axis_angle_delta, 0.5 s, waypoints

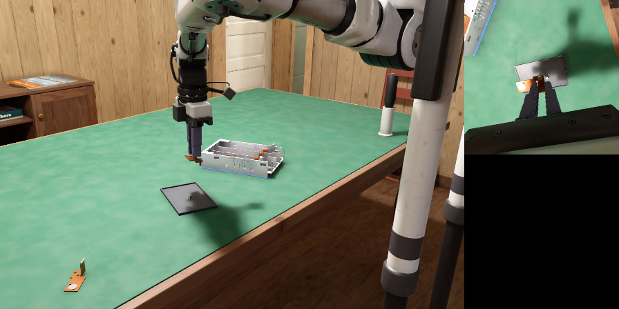R 622 149 882, 0 1 -100, -93 36 0, 13. Base. Camera -82 785 1224, 63 -69 -35, -74 -68 0

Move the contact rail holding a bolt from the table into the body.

position: 7.2 -17.6 -0.8; rotation: -0.02 -0.01 1.00 32.8; gripper: 0.9
base: 0.0 0.0 0.0
